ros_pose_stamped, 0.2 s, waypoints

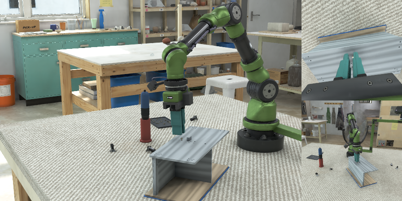R 425 104 157, -2 7 -100, -82 -57 -2, 12. Camera 1087 1149 540, -46 -85 -23, -88 48 -2
pose: {position: {x: 0.4249, y: 0.1037, z: 0.1568}, orientation: {x: -0.885, y: 0.464, z: 0.026, w: 0.025}}
gripper: {position: 0.0121}

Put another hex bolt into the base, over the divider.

pose: {position: {x: 0.4249, y: 0.1037, z: 0.1658}, orientation: {x: -0.885, y: 0.464, z: 0.026, w: 0.024}}
